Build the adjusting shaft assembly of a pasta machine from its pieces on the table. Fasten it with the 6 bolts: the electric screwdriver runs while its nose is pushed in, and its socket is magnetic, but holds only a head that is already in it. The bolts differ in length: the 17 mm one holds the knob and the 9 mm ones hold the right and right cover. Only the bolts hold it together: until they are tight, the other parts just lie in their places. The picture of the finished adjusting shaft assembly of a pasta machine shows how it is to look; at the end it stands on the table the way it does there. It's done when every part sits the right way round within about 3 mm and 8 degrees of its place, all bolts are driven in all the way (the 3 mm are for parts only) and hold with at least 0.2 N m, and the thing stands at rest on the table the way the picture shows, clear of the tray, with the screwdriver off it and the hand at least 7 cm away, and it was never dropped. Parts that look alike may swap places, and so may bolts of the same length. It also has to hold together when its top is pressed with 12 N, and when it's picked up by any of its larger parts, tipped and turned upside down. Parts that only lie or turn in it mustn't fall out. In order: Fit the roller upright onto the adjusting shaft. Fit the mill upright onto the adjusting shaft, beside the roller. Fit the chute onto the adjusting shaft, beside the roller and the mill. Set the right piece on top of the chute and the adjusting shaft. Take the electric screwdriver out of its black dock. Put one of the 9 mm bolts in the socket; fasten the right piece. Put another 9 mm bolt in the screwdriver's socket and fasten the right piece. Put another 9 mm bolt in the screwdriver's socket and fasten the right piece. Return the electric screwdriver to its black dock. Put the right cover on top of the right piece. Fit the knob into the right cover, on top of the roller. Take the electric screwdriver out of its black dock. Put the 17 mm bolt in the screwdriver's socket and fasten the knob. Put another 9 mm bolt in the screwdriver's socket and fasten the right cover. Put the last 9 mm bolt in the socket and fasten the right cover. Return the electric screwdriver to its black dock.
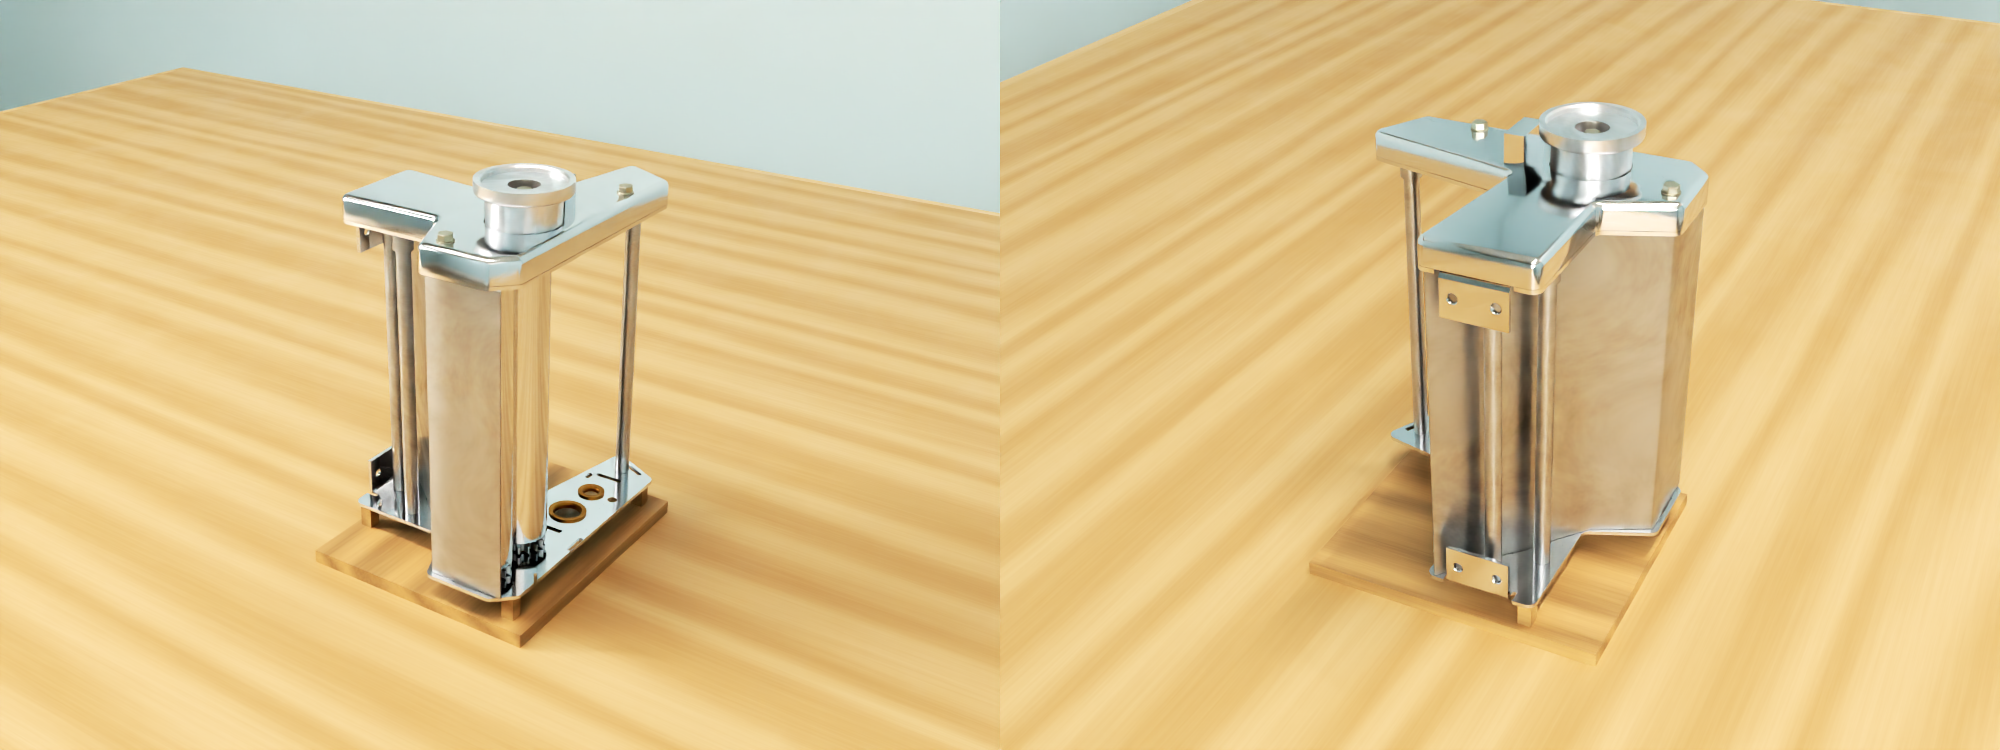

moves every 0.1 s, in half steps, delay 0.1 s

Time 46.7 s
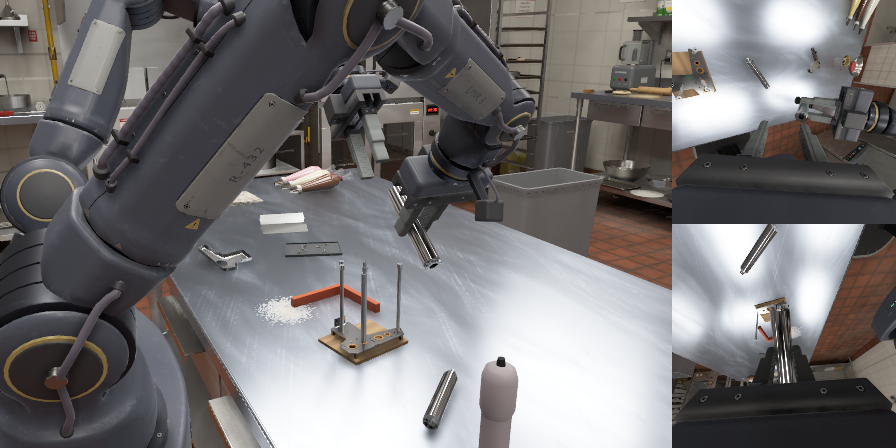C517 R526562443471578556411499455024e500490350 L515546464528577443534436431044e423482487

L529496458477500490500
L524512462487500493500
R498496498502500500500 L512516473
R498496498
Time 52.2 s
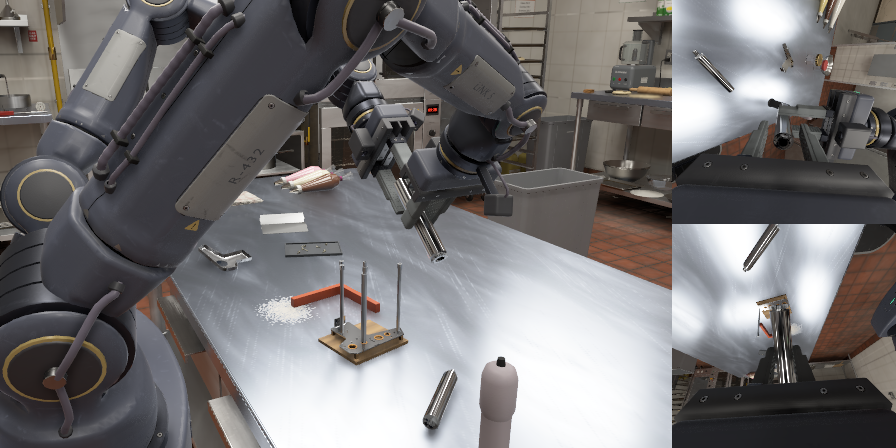C517 R527560443471577557411499455024e500490349 L525554446534564431530423443032e432487489

L498498498500500500468
R498498500
hold
L498498498
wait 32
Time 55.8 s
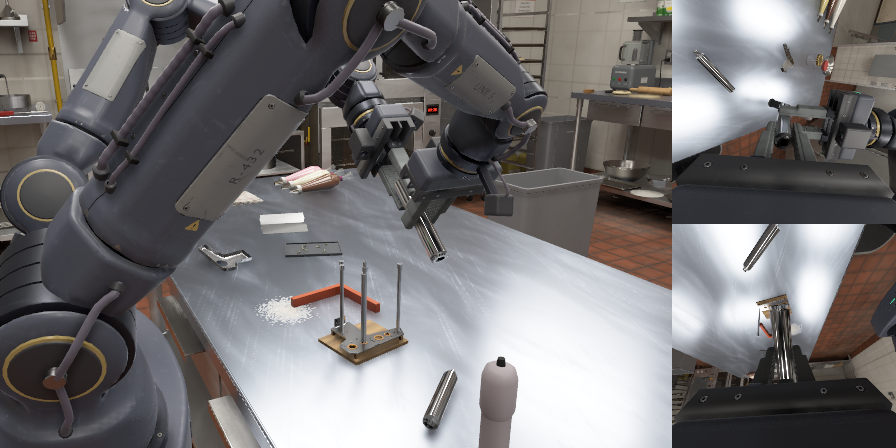C517 R527560443471577557411499455024e500490349 L525554446534564431530424443024e432487489

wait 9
R498498500500502500518
hold
hold
hold
R498500498
hold
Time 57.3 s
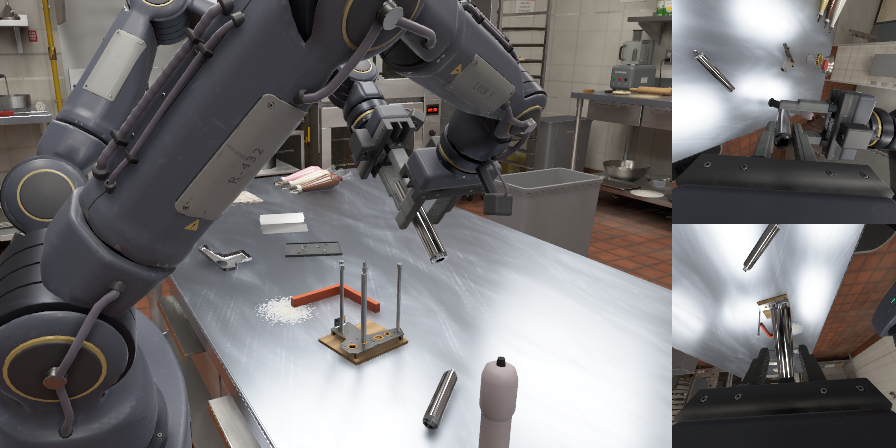C517 R527560443471577557410499455042e500490349 L525554446534564431530424443024e432487489

R501488490
R510466475e495498484
R518452463500498498500
R519454453498496494500
R516468443493490488500 L493500513504498504500
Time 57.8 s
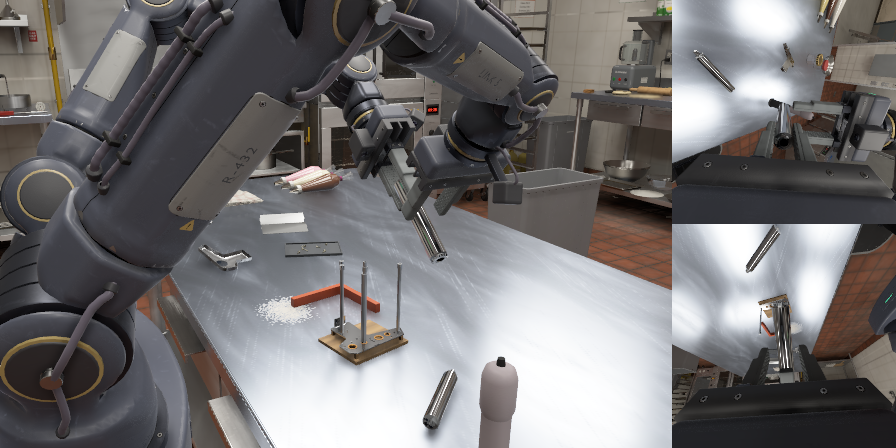C517 R529555439471577557411500455042e498489346 L525554446534564431530424443024e432488489

R515486429489484483500 L484504533515496511500
R515502419487480479500 L479506550523496516500
R514512417487478479500 L477508552525494518500
R513518419484476477500 L477510552527494518500
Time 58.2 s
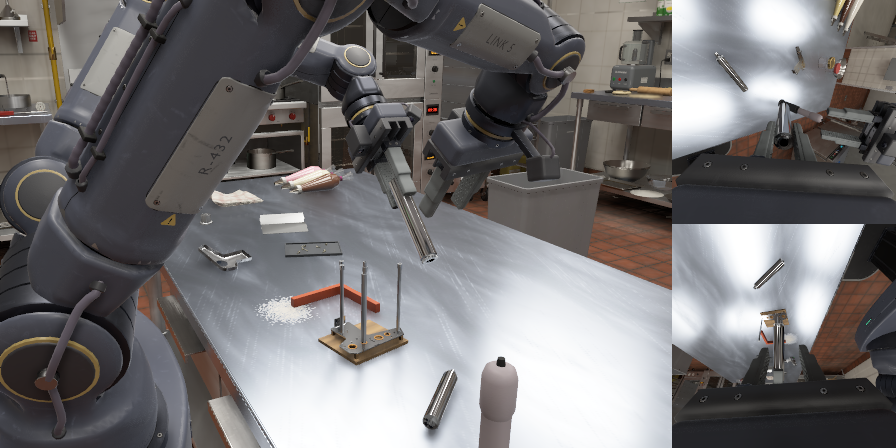C517 R533552423476584548417507445042e492485341 L523555453529575440537434435024e431485486

R513520421484476477500 L479508550529494520500
R509520425482476477500 L479506548529494520500
R509520429483476479500 L479504546527492518500
R509520429483474479500 L479506548529492518500
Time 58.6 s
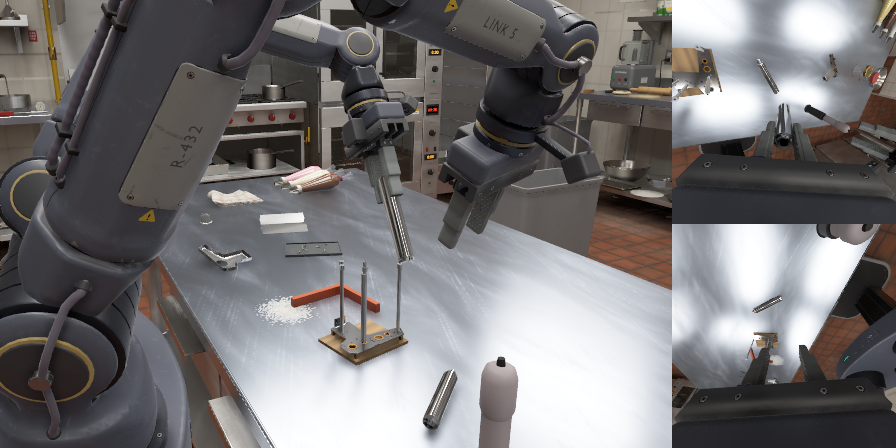C517 R536556407483592534429512430042e487483338 L519558464520589459549455425024e432483481

R511520429483474481500 L479506546529492518500
R511520425481472481500 L479506548529492518500
R511520425481474483500 L479506550529492516500
R511522421479472483500 L478510554529494516500
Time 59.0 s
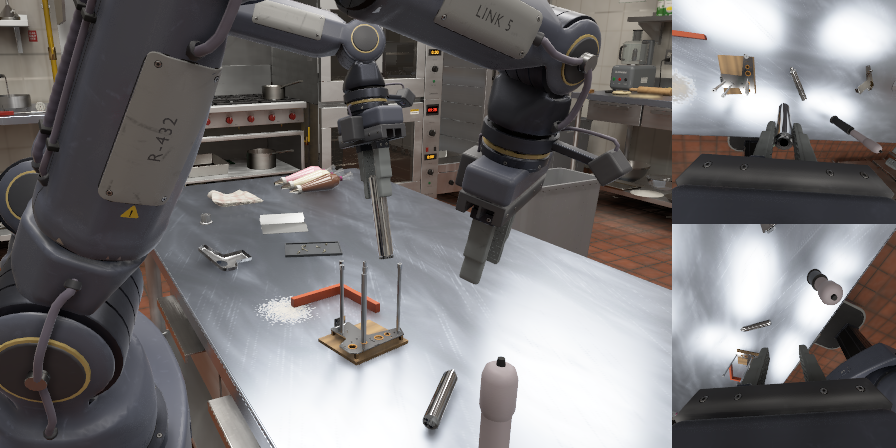C517 R538560394489597521443512418042e484482336 L515559472511597477557475422024e433482478

R511522419479472485500 L479512552527494514500
R510522417479474487500e487498485 L483516541523494512500
R512522417481478489500 L488522525515496507500
R508516437487484493500 L492520507
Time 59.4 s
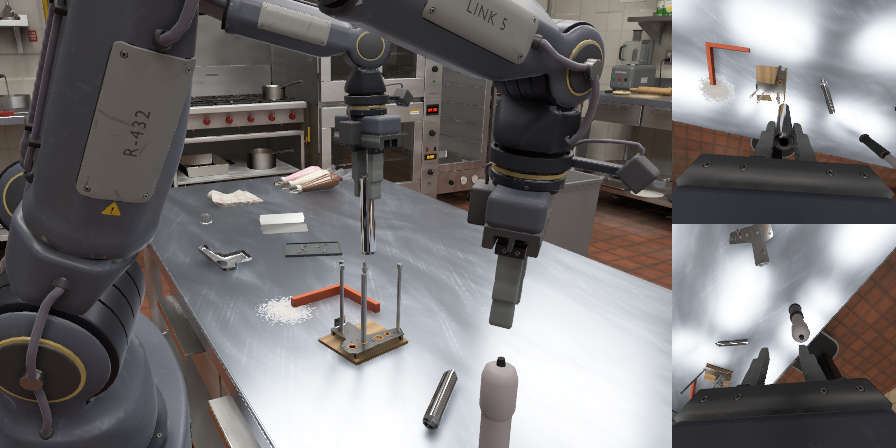C517 R541565377497600505462504408042e480480334 L512562483501600497562497422024e436482475

R502506468 L494512502502500502500
R497500492498498498500
L498498500500500500500
R498498500
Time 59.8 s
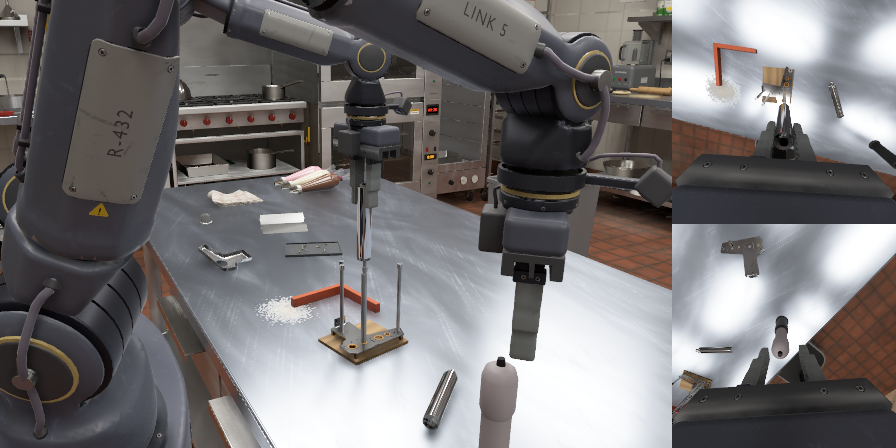C517 R542567369499600500469500405042e479480332 L511566484499600500563500422024e437483474

hold
hold
hold
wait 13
L498496500500516500500
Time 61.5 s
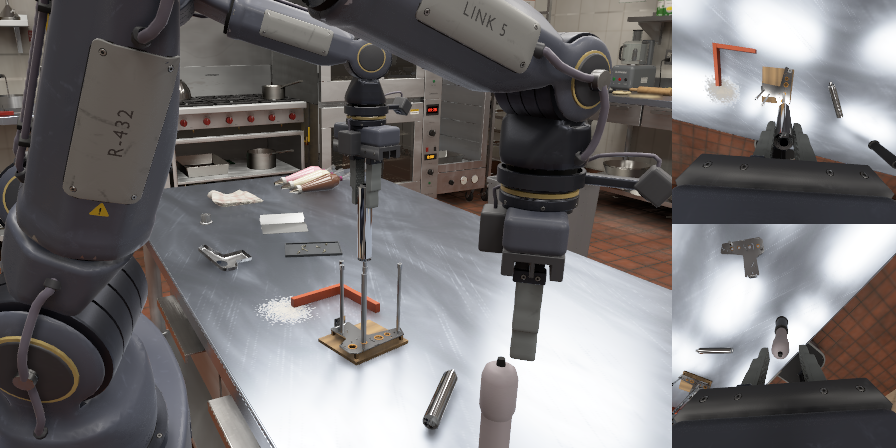C517 R542567369500600500468499405042e479480332 L511566484500600500563500422024e437483474

L498496500500538500500
L498496500500552500500
L500496498500556500500
L500496498500556500500
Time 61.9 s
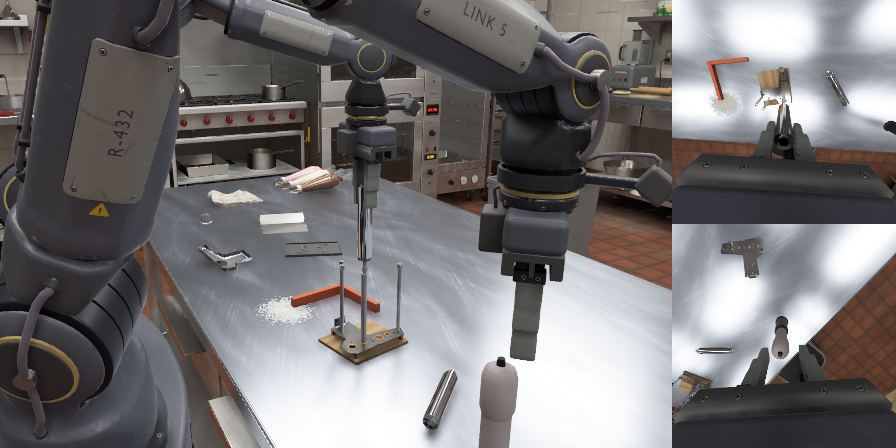C517 R542567369500600500468500405042e479480332 L511566484499600500539500408024e437483476

L498498498500554498500
L498498498500556498500
L498496500500556500500
L498496498500540500500
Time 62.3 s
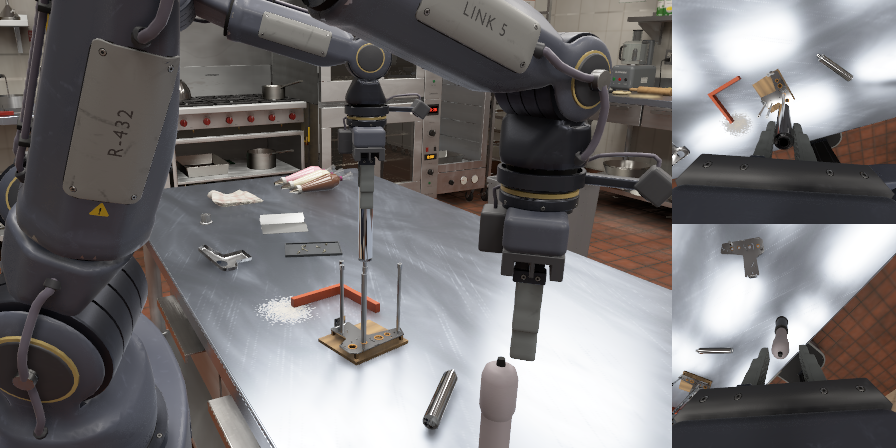C517 R542567369500600500468500405042e479480332 L511566483500600500500500400024e436484478

hold
hold
L498496500500500500500
hold
hold
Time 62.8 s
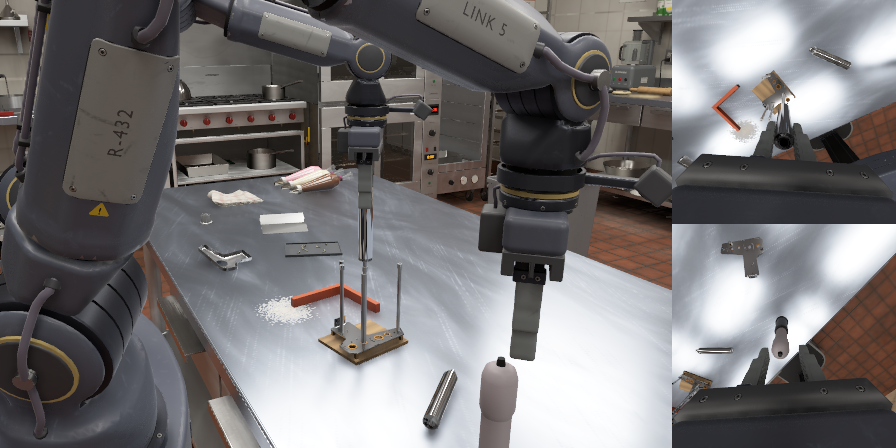C517 R542567369500600500468500405042e479480332 L511566484500600500487500401024e436484479

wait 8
L498498500
L496500500
L496504500
L496506500
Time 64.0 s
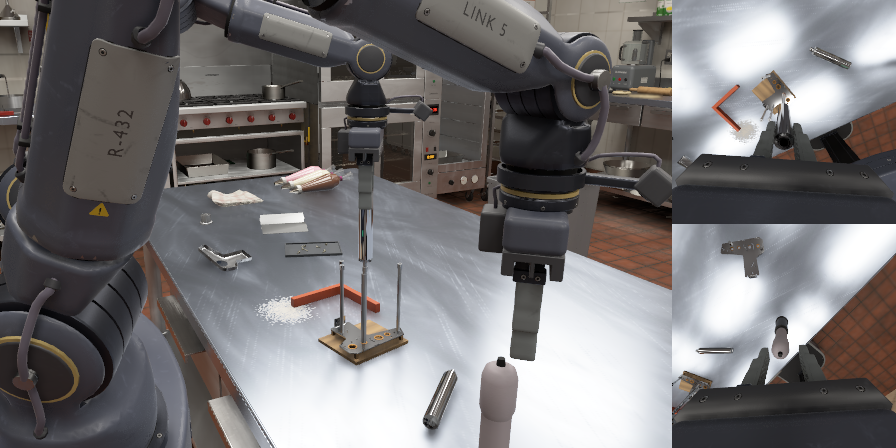C517 R542567369500600500468499405042e479480332 L511566484500600500487500401024e436485479

L498508498
L498506498
L498504500
hold
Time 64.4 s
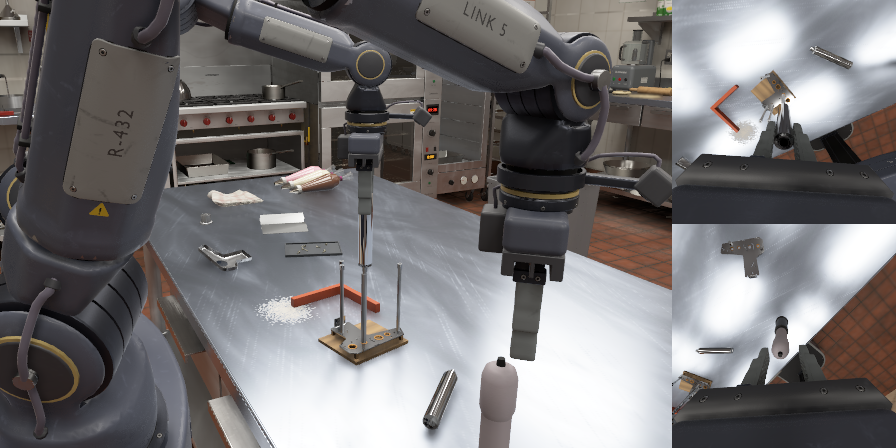C517 R542567369500600500468499405042e479480332 L511568483500600500487500401024e437485479

L498500500
hold
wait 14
L498498500
L498500502
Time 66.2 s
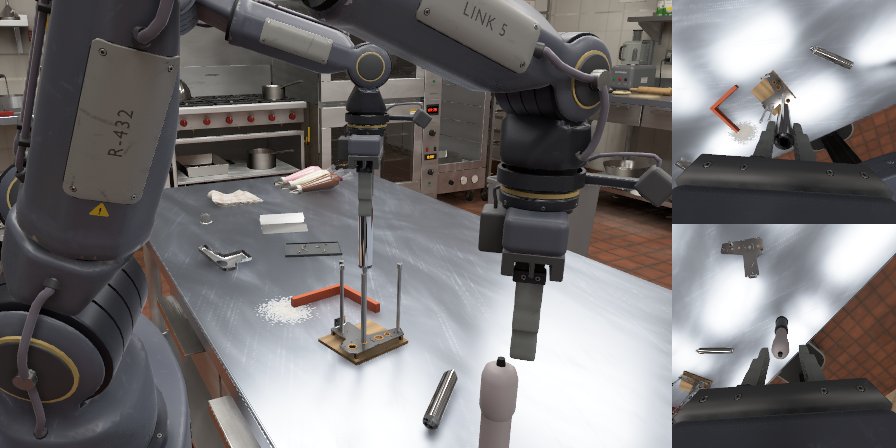C517 R542567369500600500468499405042e479480332 L512569484500600500487500401024e437485479

L496502502
hold
L496500498
L496502498
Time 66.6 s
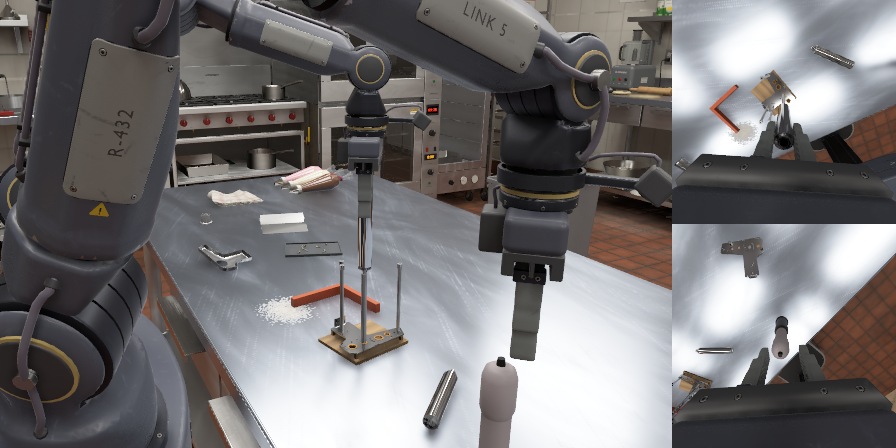C517 R542567369500600500468499405042e479480332 L511570484500600500487500401024e437485479

L498502498
L500502500
L500502500
L498502500
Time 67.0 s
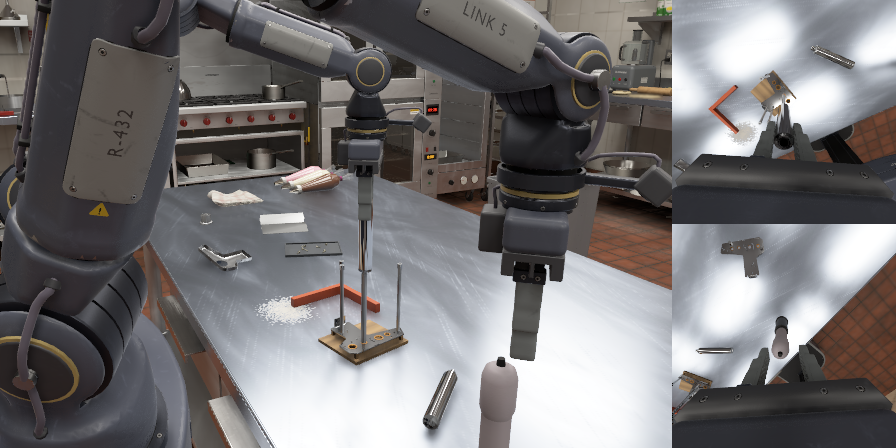C517 R542567369500600500468499405042e479480332 L512571484500600500487500401024e438486480

L496502500
hold
L496502500
L498502500
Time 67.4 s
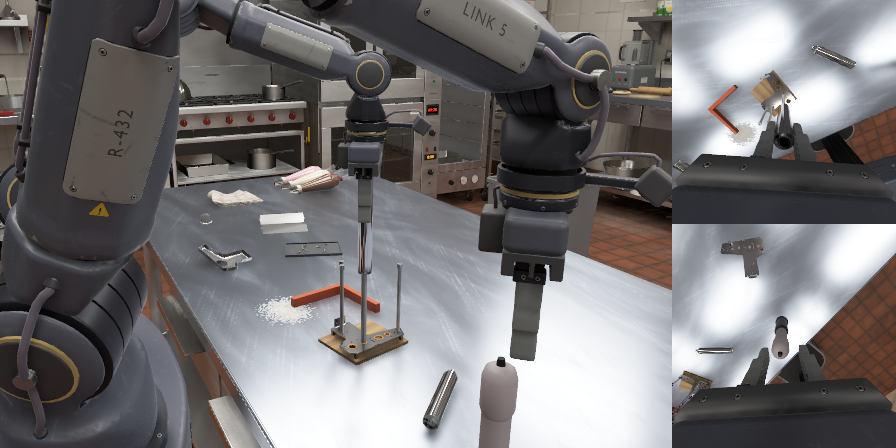C517 R542567369500600500468499405042e479480332 L511572484500600500487500401024e438486480

L498502500
L498502500
hold
L498504500
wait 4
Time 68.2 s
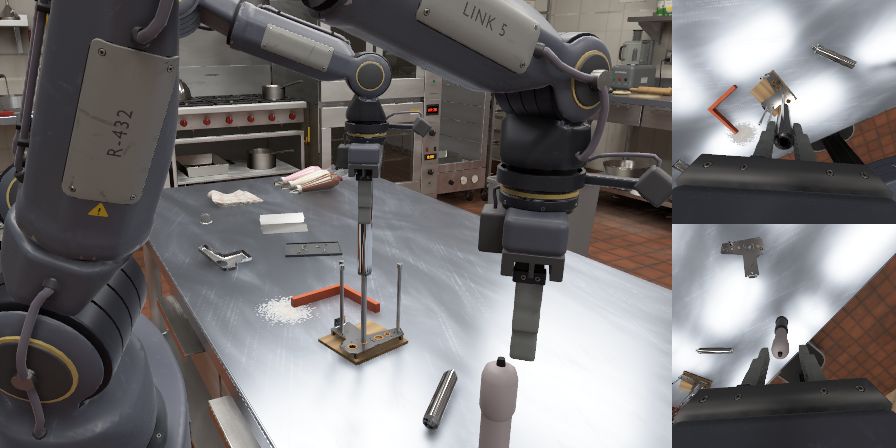C517 R542567369500600500468500405042e479480332 L511572484499600500487500401024e438486480

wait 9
L498504500500498500500
L496504500500488500500
L496502502500474500500
L494502502500464500500
L496502500500462500500
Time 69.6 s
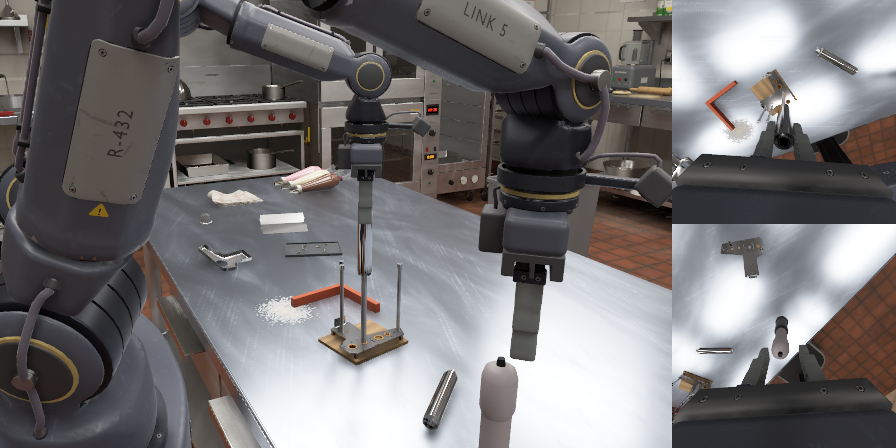C517 R542567369500600500468499405042e479480332 L511572484500600500502500400024e438485479

L496502500500462500500
L496502500500464500500
L496502500500464500500
L496502500500462500500
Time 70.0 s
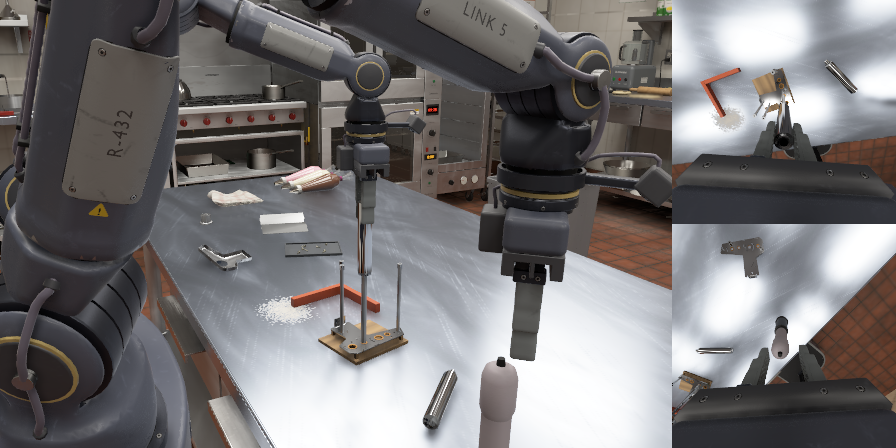C517 R542567369500600500468500405042e479480332 L511572484500600500525500403024e438485478

L496502502500462500500
L496502502500464500500
L496502500500464502500
L496502500500462502500
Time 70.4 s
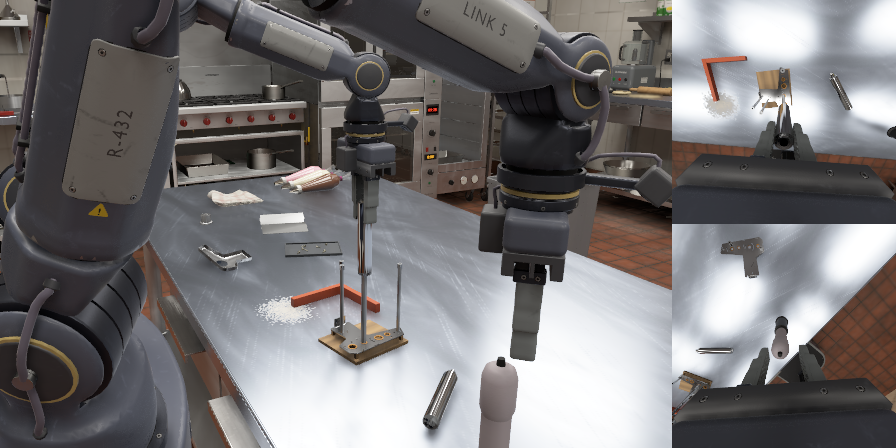C517 R542567369500600500468500405042e479480332 L511572484501600500549500413024e438484476

L496502500500462502500
L496502502500464500500
L496502502500464500500
L496502502498464500500
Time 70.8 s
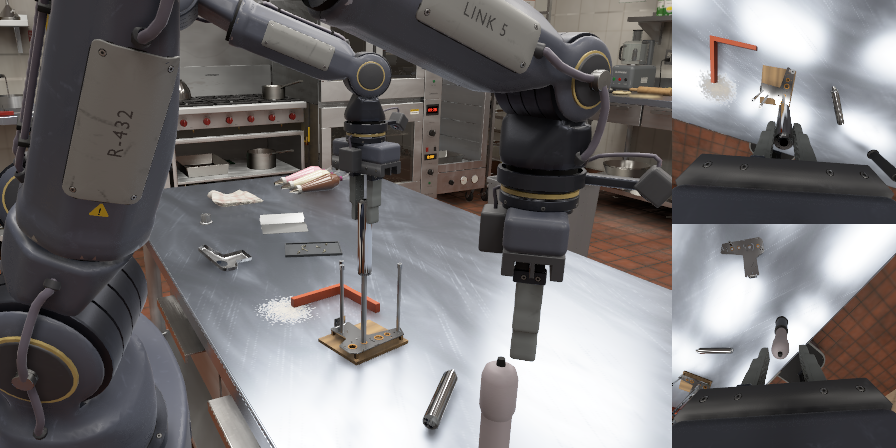C517 R542567369500600500468500405042e479480332 L511572484500600500572500431024e439484474

L496502500500462500500
L496502500500462502500
L496502500500464502500
L496502502500464500500
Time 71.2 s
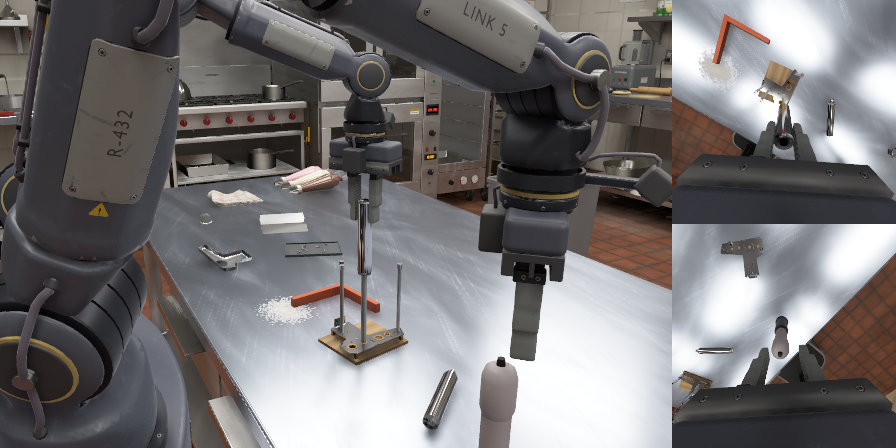C517 R542567369500600500468500405042e479480332 L511572484500600500586500449024e439483472

L496502500500462500500
L496502500500464500500
L496502500500476502500
hold
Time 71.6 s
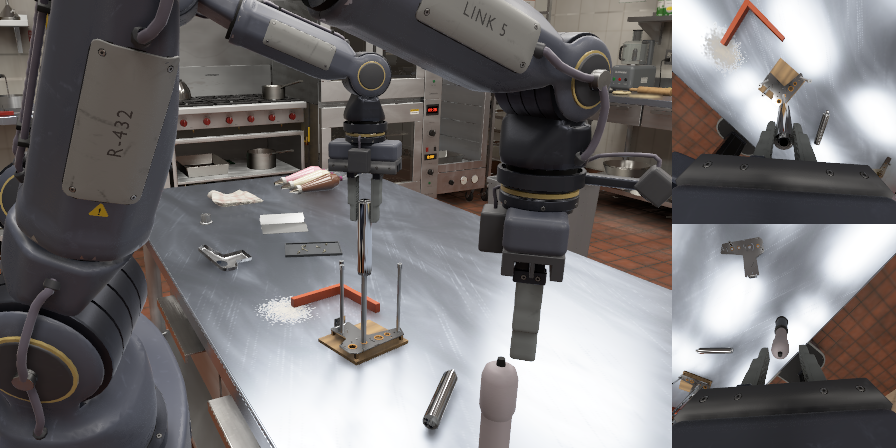C517 R542567369500600500468500405042e479480332 L511572484500600500596500473024e440483470

L496502500500498500500
hold
hold
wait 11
L496502502500490500500
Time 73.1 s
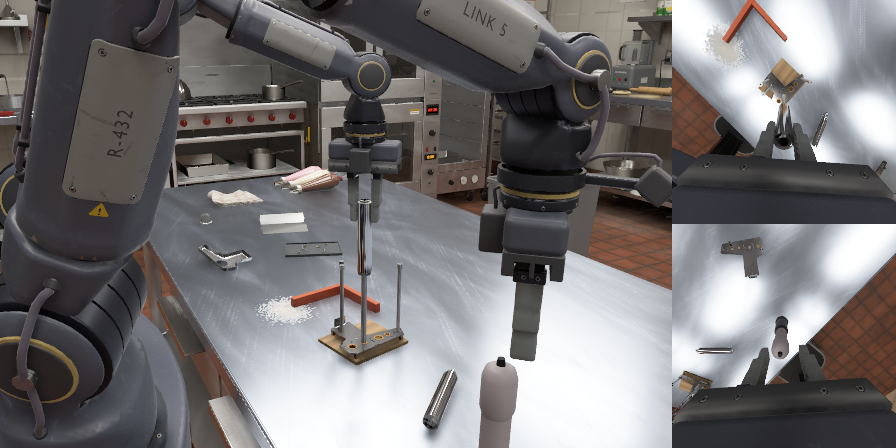C517 R542567369500600500468500405042e479480332 L511572484500600500597500474024e440483470

L496502502500476500500
L496502500500466500500
L496500500500464500500
L496502502500464500500
